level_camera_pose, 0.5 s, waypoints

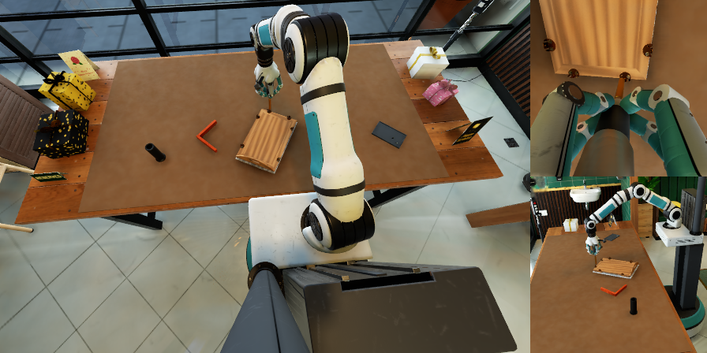R 20 681 699, 11 99 -2, -25 5 97, 19, tips 0 -21 143, 16 -6 141, 9 12 140, -10 13 141, -19 -7 143. Base. Camera 836, 0 93 38, 100 0 0
R505670425511599498475505597019t500500500i500500500m500500500r500500500l500500500 B500500500

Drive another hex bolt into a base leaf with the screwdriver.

R505672424511599498475505597005t498519488i480505488m490485488r513480483l527505480
